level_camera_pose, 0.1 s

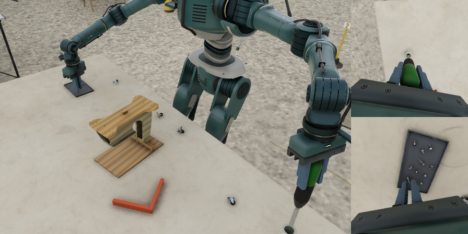R -476 765 1278, 0 100 0, 40 0 92, 10. L 297 512 455, 6 99 -13, -92 0 -38, 34. Base. Camera 800, 0 60 80, 100 0 0
R381691570500600500540500592010 L574628364506599487408500462034 B500500500

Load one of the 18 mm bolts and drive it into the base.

R381692570500600500540500592010 L574627364506599487408500462000
